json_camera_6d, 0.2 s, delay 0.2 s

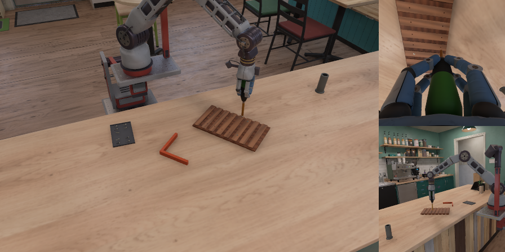R 240 -146 1315, 5 73 68, 42 -63 65, 6, tips 21 -10 145, 18 12 146, -18 12 145, -18 -11 145. Base. Camera 928, 0 -75 -66
{"arm": {"position": [0.240, -0.146, 1.315], "rotation": [-0.906, -0.251, 0.340, 0.419, -0.634, 0.649], "gripper": 0.006, "thumb": [0.021, -0.010, 0.145], "index": [0.018, 0.012, 0.146], "middle": [-0.018, 0.012, 0.145], "ring": [-0.018, -0.011, 0.145]}, "base": [0.000, 0.000, 0.000]}

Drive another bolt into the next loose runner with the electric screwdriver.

{"arm": {"position": [0.232, -0.145, 1.318], "rotation": [-0.906, -0.251, 0.340, 0.419, -0.634, 0.649], "gripper": 0.000, "thumb": [0.018, 0.003, 0.139], "index": [0.019, -0.007, 0.136], "middle": [-0.017, -0.006, 0.136], "ring": [-0.017, 0.011, 0.133]}, "base": [0.000, 0.000, 0.000]}
